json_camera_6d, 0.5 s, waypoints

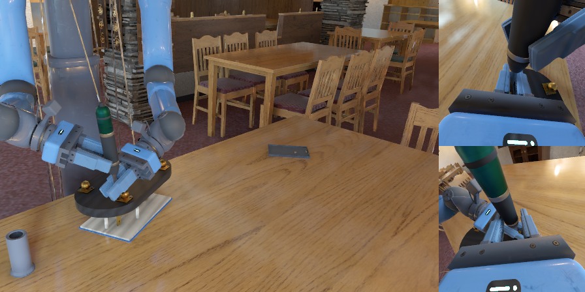R -240 28 857, 92 35 19, -4 54 -84, 38. L -242 101 882, -54 68 -50, -81 -25 53, 14. Base. Camera 573, 3 -92 -38
{"right": {"position": [-0.240, 0.028, 0.857], "rotation": [0.398, -0.762, -0.512, -0.036, 0.544, -0.838], "gripper": 0.038}, "left": {"position": [-0.242, 0.101, 0.882], "rotation": [-0.234, -0.689, -0.686, -0.810, -0.253, 0.530], "gripper": 0.014}, "base": [0.000, 0.000, 0.000]}

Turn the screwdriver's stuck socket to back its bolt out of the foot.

{"right": {"position": [-0.240, 0.030, 0.854], "rotation": [0.397, -0.759, -0.515, -0.043, 0.546, -0.837], "gripper": 0.037}, "left": {"position": [-0.240, 0.105, 0.879], "rotation": [-0.185, -0.682, -0.707, -0.893, -0.185, 0.411], "gripper": 0.000}, "base": [0.000, 0.000, 0.000]}
